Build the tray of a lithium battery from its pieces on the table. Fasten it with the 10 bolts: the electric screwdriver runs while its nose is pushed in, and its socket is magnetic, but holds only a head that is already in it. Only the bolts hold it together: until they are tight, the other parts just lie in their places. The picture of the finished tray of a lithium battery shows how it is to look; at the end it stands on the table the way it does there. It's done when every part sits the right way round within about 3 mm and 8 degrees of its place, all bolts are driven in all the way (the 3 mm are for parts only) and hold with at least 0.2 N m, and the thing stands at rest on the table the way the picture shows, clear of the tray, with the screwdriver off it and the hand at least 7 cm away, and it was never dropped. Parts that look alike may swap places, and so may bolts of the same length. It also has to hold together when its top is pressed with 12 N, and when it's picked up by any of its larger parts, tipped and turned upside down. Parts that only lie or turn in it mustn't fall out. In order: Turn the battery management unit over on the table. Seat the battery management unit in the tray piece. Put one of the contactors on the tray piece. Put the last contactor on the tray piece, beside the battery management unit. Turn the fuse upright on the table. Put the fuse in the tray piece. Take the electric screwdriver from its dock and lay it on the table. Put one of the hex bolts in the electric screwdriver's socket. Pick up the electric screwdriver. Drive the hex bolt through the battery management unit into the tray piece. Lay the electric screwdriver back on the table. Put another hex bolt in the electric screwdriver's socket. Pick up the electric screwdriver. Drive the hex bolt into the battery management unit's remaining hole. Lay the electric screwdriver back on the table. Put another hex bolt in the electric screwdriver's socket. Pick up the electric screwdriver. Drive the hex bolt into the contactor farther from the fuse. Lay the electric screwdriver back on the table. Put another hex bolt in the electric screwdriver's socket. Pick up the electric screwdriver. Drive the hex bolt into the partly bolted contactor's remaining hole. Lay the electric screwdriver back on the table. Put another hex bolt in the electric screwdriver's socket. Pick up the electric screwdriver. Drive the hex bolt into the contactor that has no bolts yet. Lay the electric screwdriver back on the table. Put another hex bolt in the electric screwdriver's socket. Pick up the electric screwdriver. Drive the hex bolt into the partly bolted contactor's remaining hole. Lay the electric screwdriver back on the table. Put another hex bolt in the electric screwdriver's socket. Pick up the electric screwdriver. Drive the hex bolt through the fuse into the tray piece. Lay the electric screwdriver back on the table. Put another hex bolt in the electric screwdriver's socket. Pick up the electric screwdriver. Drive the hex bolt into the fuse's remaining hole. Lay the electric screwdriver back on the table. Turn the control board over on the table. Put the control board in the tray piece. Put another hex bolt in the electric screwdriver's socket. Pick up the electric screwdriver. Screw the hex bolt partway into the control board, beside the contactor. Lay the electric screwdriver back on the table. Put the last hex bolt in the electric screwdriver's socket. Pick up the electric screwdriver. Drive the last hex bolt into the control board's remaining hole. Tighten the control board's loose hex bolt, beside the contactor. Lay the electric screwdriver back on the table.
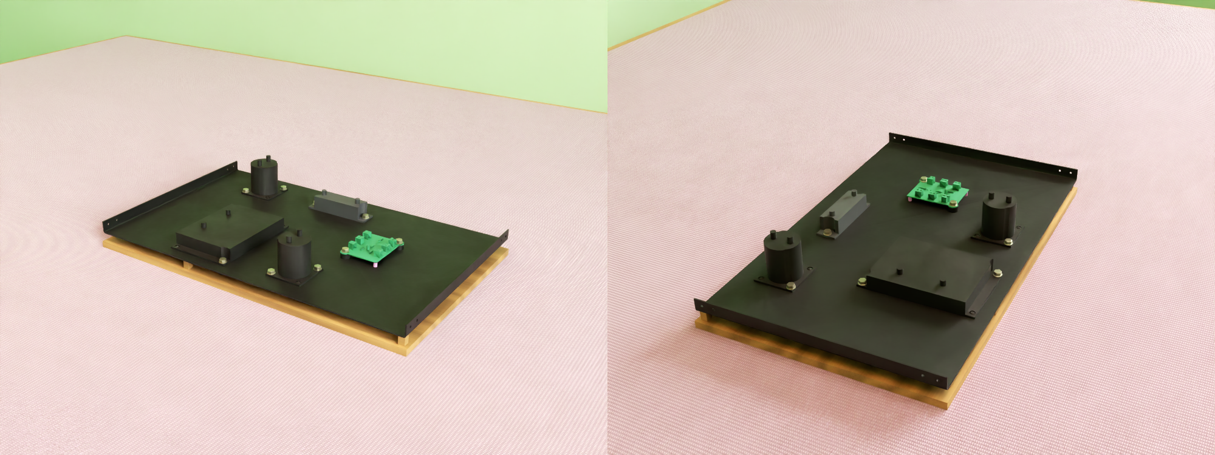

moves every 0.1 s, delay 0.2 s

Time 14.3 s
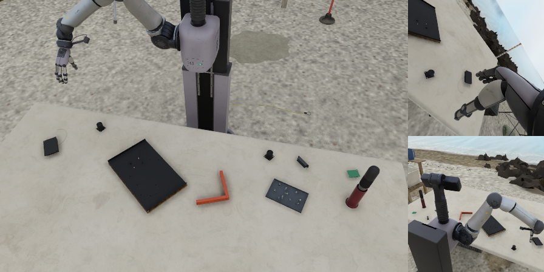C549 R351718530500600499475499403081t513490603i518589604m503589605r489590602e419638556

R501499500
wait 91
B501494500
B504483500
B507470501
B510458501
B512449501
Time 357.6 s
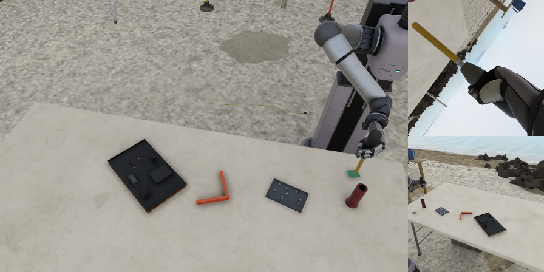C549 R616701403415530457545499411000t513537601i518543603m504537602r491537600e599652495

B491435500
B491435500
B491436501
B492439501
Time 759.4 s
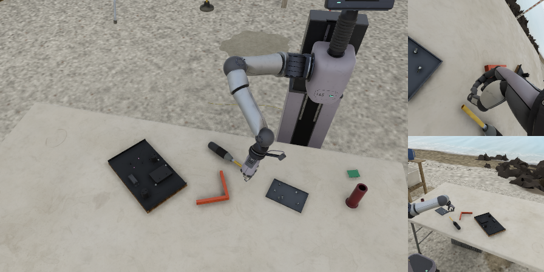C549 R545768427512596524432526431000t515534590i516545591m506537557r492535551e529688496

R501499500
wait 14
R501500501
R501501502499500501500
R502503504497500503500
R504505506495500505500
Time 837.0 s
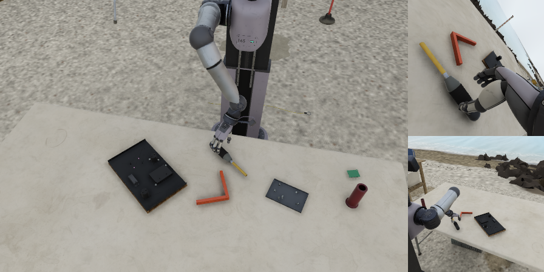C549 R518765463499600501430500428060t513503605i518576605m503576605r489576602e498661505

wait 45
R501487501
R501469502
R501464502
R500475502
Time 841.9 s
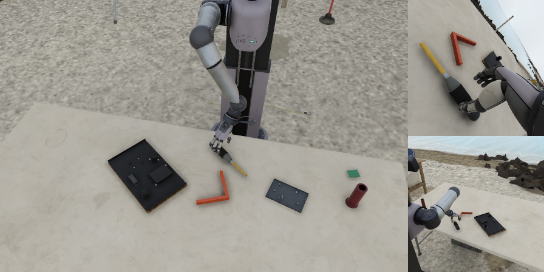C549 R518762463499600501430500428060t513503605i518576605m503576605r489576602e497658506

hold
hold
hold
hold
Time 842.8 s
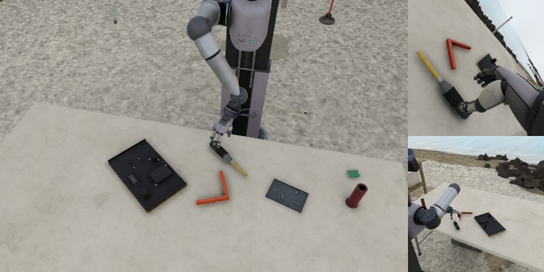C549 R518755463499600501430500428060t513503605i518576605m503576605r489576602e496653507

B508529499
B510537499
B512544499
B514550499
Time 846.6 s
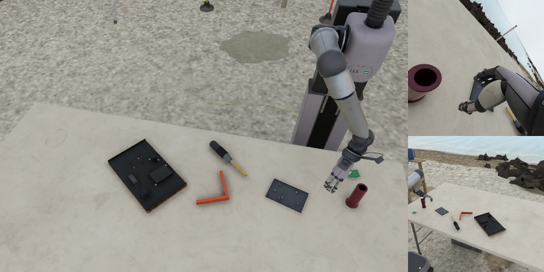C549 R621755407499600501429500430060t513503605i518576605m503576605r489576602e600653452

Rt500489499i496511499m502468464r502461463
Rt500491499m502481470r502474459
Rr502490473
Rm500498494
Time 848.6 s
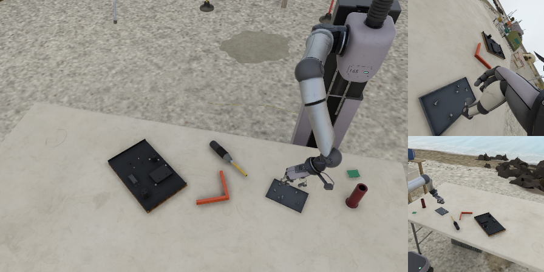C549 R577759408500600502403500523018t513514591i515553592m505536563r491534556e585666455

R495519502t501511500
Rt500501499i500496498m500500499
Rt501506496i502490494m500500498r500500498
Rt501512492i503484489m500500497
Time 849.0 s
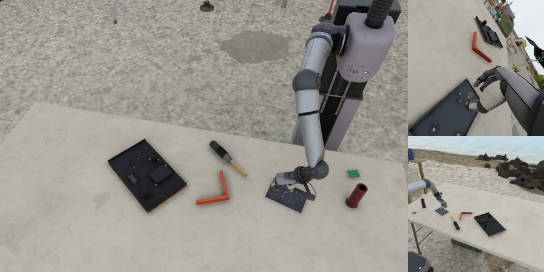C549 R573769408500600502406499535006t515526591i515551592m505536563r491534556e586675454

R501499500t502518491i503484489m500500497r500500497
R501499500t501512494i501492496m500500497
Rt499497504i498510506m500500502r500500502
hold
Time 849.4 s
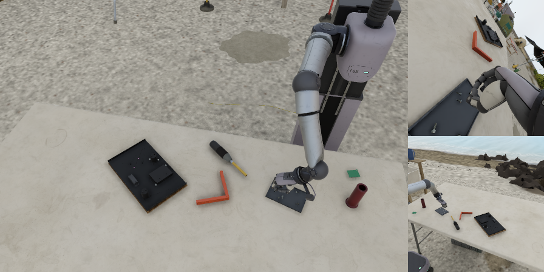C549 R572769408500600502406499535000t515532586i517541587m505536559r491534553e586675454

Ri498509504
Rm500500502
hold
hold
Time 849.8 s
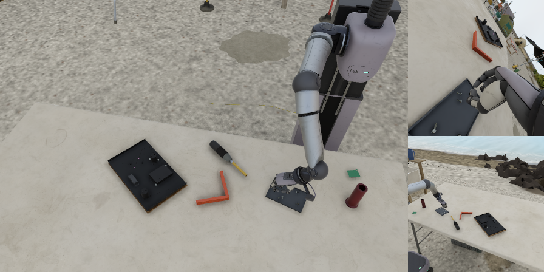C549 R573769408500600502406499534002t514529590i515550592m505536562r491534555e586675454

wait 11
R502508500
R503521499
R503529498
R503530497
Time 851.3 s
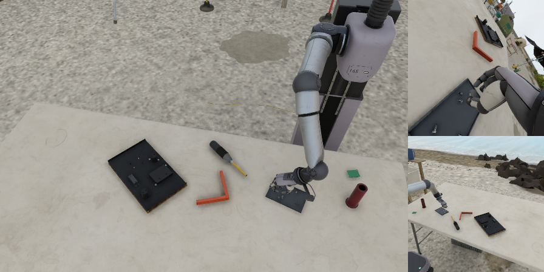C549 R573772408500600502406499535002t514529591i515551592m505536563r491534555e587677454

R502521498
R502511499
R501503500
hold
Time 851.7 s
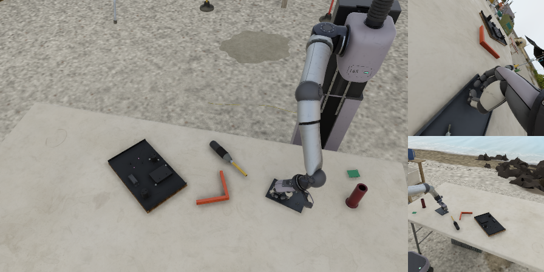C549 R573780407500600502406499534002t514529591i515551592m505536563r491534555e590686454

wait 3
R501500501
R501502501
R501504502
R501505502
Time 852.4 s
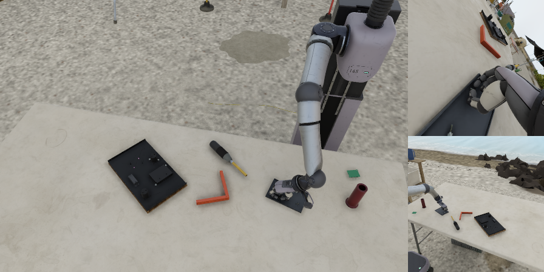C549 R573781407500600502406499534002t514529591i515551592m505536563r491534555e591686454

R500505501
R501499501
hold
hold
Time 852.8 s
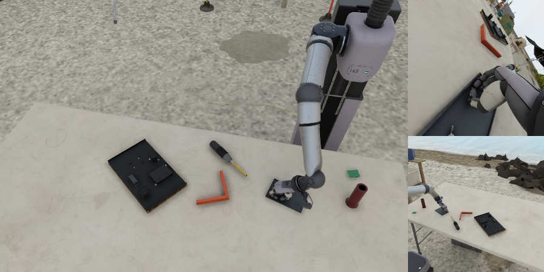C549 R573782407500600502406499534002t514529590i515550591m505536563r491534555e591687454

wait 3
Ri500500501
hold
R501500500
Rt500502500i500499501
R501501500t501502499i500498499m500500499
Rt501505498i501496498m500500498r500500498
Rt501507497i501494497m500500497
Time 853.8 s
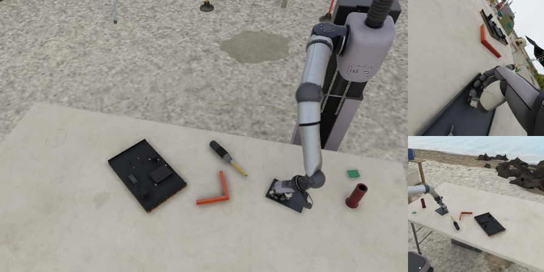C549 R573781407500600502406499535001t514529591i515550592m505536563r491534555e591687454

Rm500500497r500500497
Ri500496499m500500497
R501499500m500500497r500500498
Rt500503499r500500498
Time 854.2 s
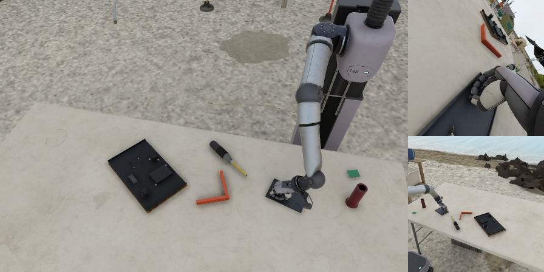C549 R573782407500600502406499534000t515534589i516546590m505536559r491534553e591687454

Rt500504498i501496498m500500497r500500498
Rr500500498
Ri501495498m500500497r500500498
Rr500501498
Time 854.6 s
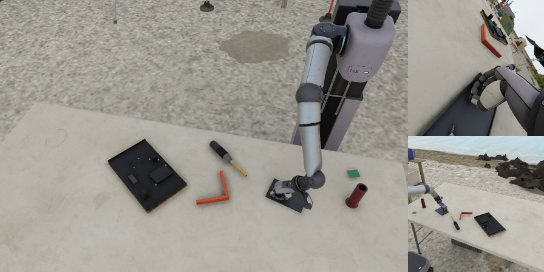C549 R573782407500600502406499534000t515534589i516545590m505536556r491534551e591687454

Rm500501498r500501498
Rt501505498
Rm500501499r500501499
Rr500501499
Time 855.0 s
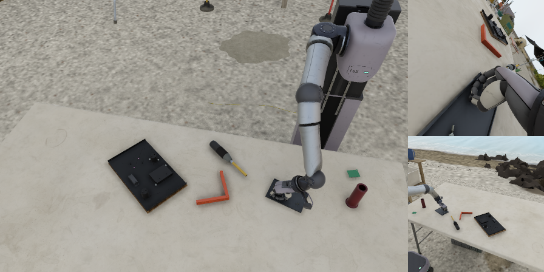C549 R573782407500600502406499534000t515534589i516545591m505537553r491535548e591687454

Rt501504498i501496498
Rt500503499i500497499r500501499
R501499500t500502499
R501498500i500498499m500500501r500500501
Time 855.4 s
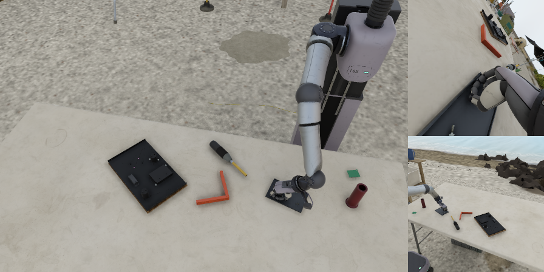C549 R573782407500600502406499534000t515534589i516545591m505537553r491536547e591687454

R501496501t500501499
R501493501i500499499m500500502r500499502
R501490501t500501500m500500502
R502486501m500500502r500499502
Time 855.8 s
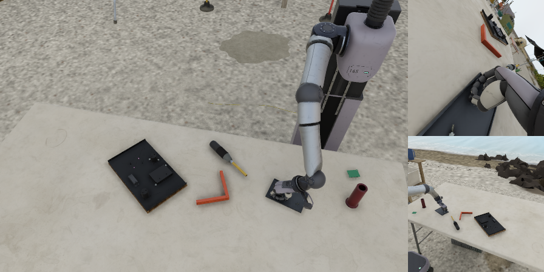C549 R573781407500600502406499534000t515534589i516545591m505537553r491536548e591686454

R502482501m500500502
R502479501
R502479501r500500501
R501480501m500500501
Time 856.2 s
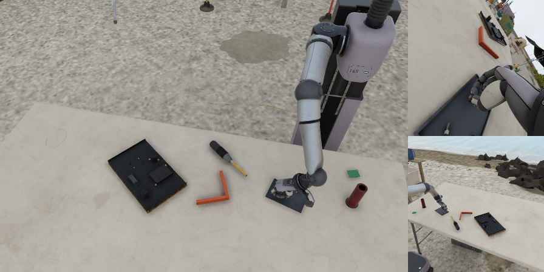C549 R574776407500600502406499534000t515534590i516545591m505537556r491535550e589681453

R500482501
R499485501
R500490500
R500494500
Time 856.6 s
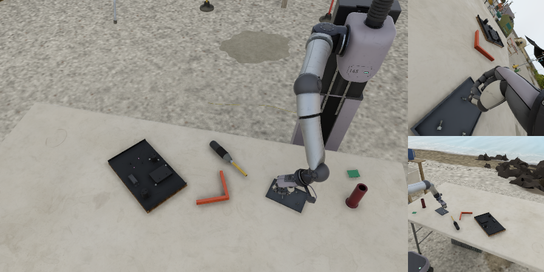C549 R574770407500600502406499534000t515534590i516545591m505537557r491535550e587676454

hold
Rm500500501
hold
hold
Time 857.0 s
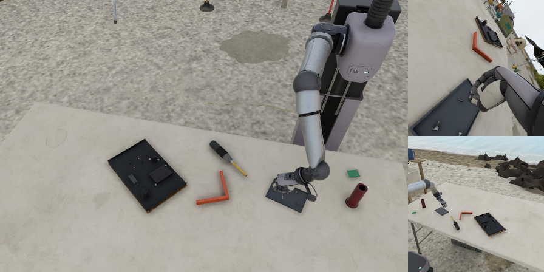C549 R573768407500600502406499534000t515534590i516545591m505537557r491535551e586675454

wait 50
R501499501
R500499502500499500500
R497499503500497499500
R494498504500495498500
R492499505500492498500
R490499506500490497500
R486500507500487497500
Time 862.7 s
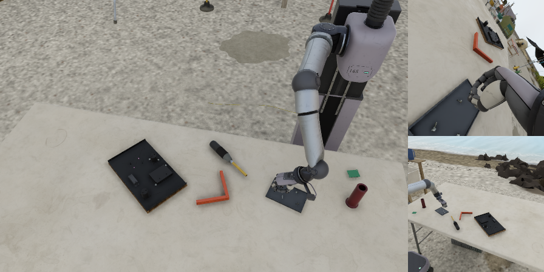C549 R572768408501600502405500532000t515534590i516545591m505537557r491535551e585674455

R482500508500485496500
R479501510500483495500
R476500511500481495500
R475499512501480495500i500498499
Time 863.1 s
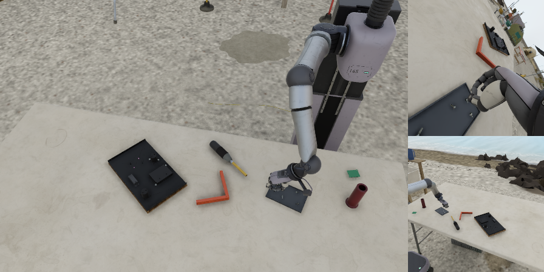C549 R567768410504600502402504518000t515534590i516545591m505537557r491535551e580671457

R475498513502479495500
R475499513502478495500
R476499513502478495500
R476499512502478495500
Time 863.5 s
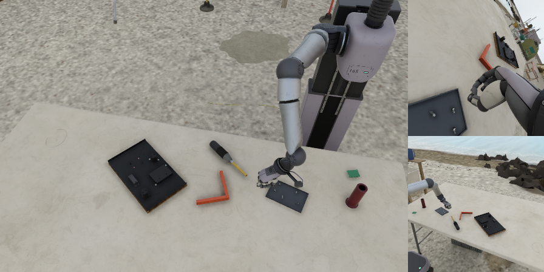C549 R557768415510599506401511491000t515534590i516545591m505537557r491535551e569666465

R476498511503479495500
R476499511503480495500
R478499509503481496500
R480499508503483497500
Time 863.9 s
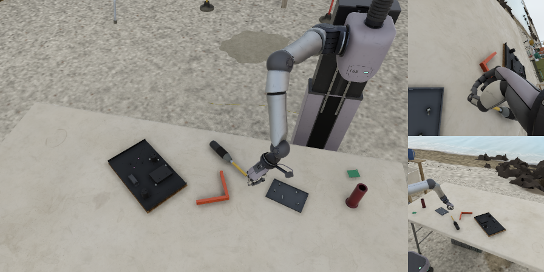C549 R548768419515598512407518467000t515534590i516545591m505537557r491535551e563665472

R484499507503485497500
R487499506502487498500
R489499504502490498500
R492499503501492499500
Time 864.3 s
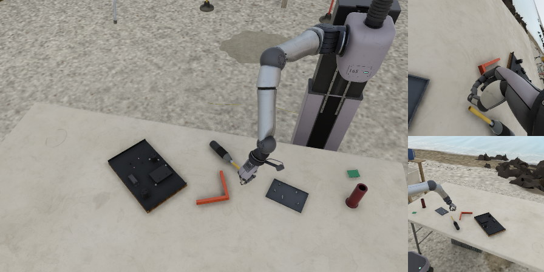C549 R541768422516597519417523450000t515534590i516545591m505537557r491535551e559666477

R495499503501495499500
R498499502
hold
hold
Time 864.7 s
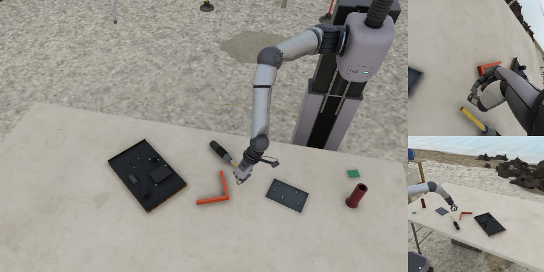C549 R538768423516596521422525442000t515534590i516545591m505537557r491535551e558667479

hold
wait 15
R501500501500500501500
R503501503499500502500
R505503505498500503500
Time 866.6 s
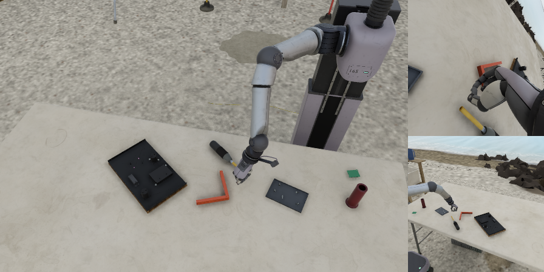C549 R538768423515596522422525442000t515534590i516545591m505537557r491535551e558667479

R507505506496500505500
R509507509495500507500
R511509512493500509500
R511512514493500509500
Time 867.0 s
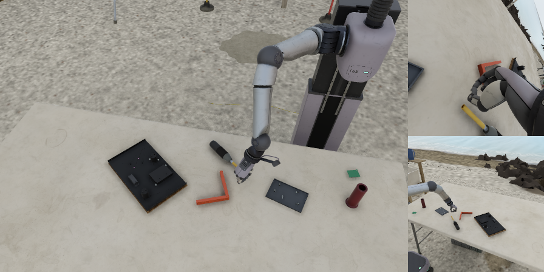C549 R540770425510598518421519442000t515534590i516545591m505537557r491535551e558666478

R511514514492500509500
R510513512493500509500
R508511510494500507500
R506509507496500505500
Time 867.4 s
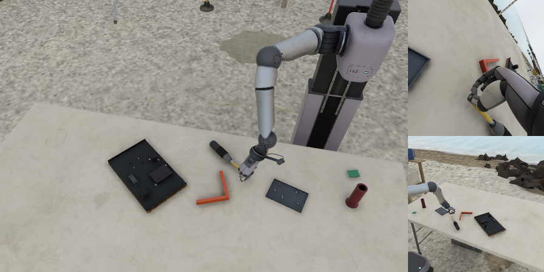C549 R543775429499600510420505441000t515534590i516545591m505537557r491535551e557668480

R503507504
R501504502
R500502501
hold
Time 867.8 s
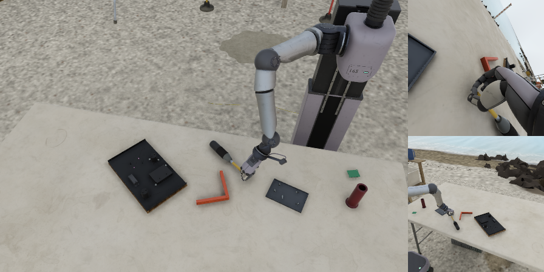C549 R544778431495600507420500440000t515534590i516545591m505537557r491535551e556671480

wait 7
R500499501
R499499502
hold
R499499502
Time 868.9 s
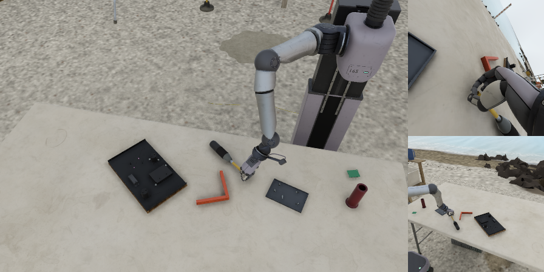C549 R543778431495600507420500440000t515534590i516545591m505537557r491535551e556671480

hold
R500499502
R500499502
R499499502
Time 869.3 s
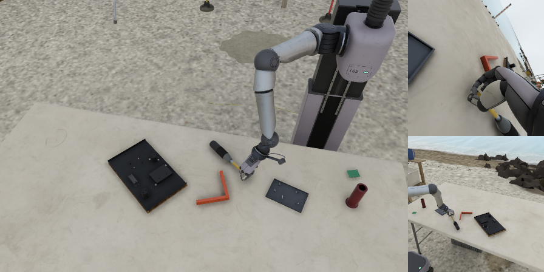C549 R543778432495600507420500440000t515534590i516545591m505537557r491535551e556671481

R499499502
R499499502
R499500502
hold
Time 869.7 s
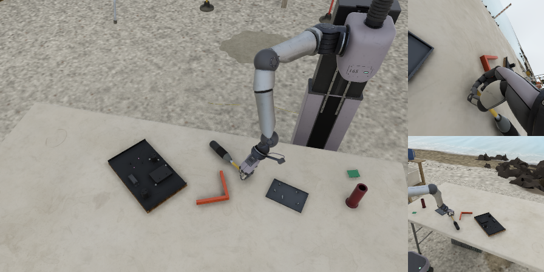C549 R542778432495600506420500440000t515534590i516545591m505537557r491535551e556671481

R500501502
R500501502
hold
R499501502
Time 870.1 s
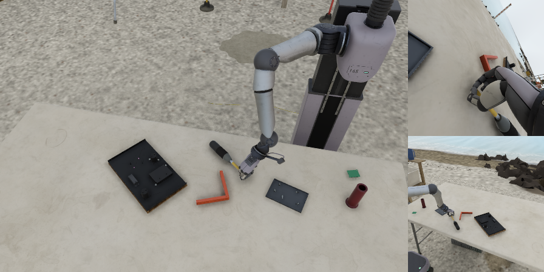C549 R542778432495600506420500440000t515534590i516545591m505537557r491535551e556671482

R500502502
R500501501498500499500
R500500502494500496500
R500499502491500493500
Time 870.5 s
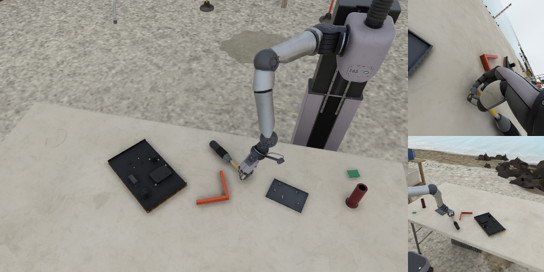C549 R542779432495600506420500440000t515534590i516545591m505537557r491535551e555672482

R500499503488500491500
R500499503490500491500
R500499503496500490500
R501500503503500489500
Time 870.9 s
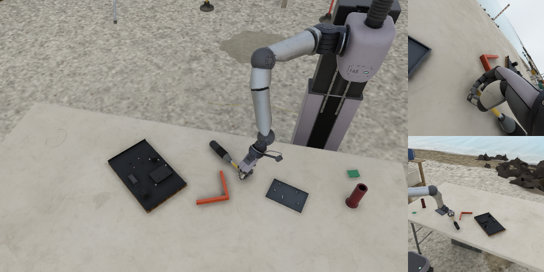C549 R542779432503600496420500440000t515533590i516545591m505537557r491535551e552673489

R501500502508500487500
R502500502510500486500
R502499501510500487500
R501498500507500490500
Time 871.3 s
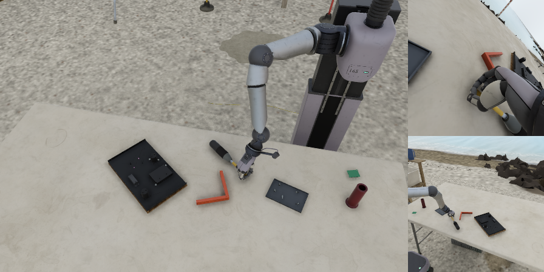C549 R543780433516599499421513441000t515533590i516545591m505537557r491535551e553669486

R500498499501500498500
R500498500496500506500
R499499501491500512500
R498498500487500516500i500500501
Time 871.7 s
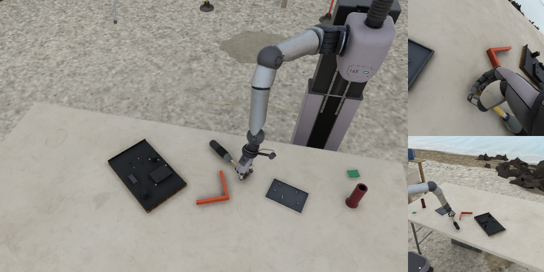C549 R543779433525597506422524442000t515534590i516544590m505537557r491535551e556667482

R497498499485501518500
R498497498484501519500
R498498498485500518500
R499498498487500516500i500499500
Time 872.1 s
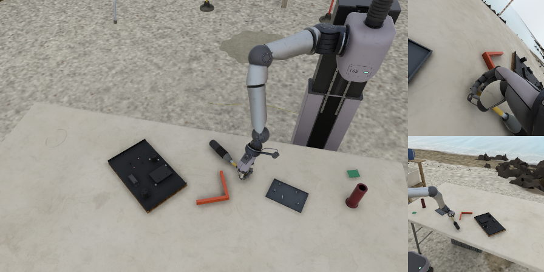C549 R542780433507599493420501440000t515534590i516544591m505537557r491535551e551675492

R500499499488500514500
R500499499490500509500t499501500
R501499500493499499500
R501498501496498490500
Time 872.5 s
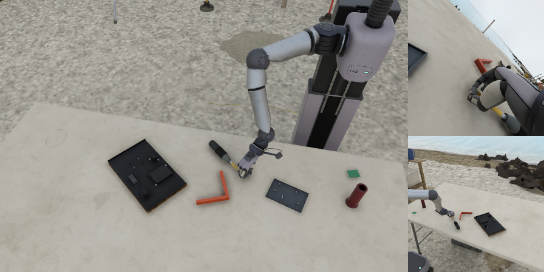C549 R541779432489597478422478442000t515534590i516544591m505537558r491535551e550680493

R500498502499498483500t500502499
R500498502501498480500
R501498502504499482500
R502499502505499487500i500499499
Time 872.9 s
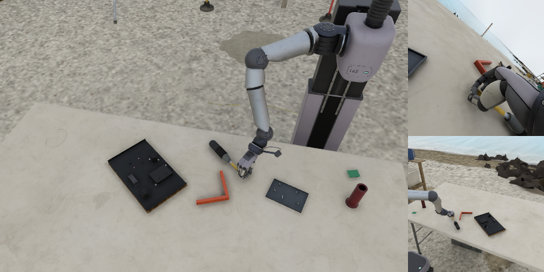C549 R541779432500596474421484441000t515535590i516544591m505537557r491535551e549678498

R502498501504500492500
R501499500
R502499498501500499500
R503499497i500499500e500502499
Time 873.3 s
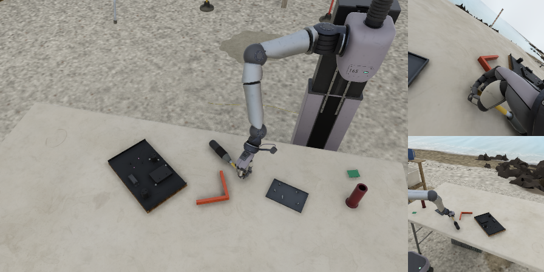C549 R542779433515596478420499441000t515535590i516544591m505537558r491535551e548676498

R504499495
R505499495
R505499495
R504499496
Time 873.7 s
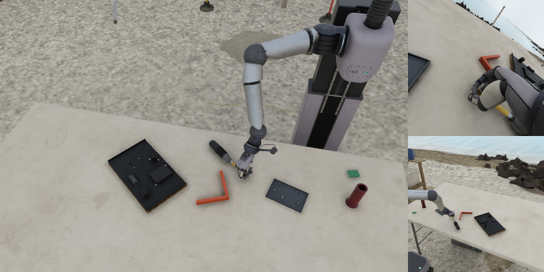C549 R543779432516596479420500441000t515535590i516544591m505537557r491535551e549676497

hold
hold
R501499501
hold
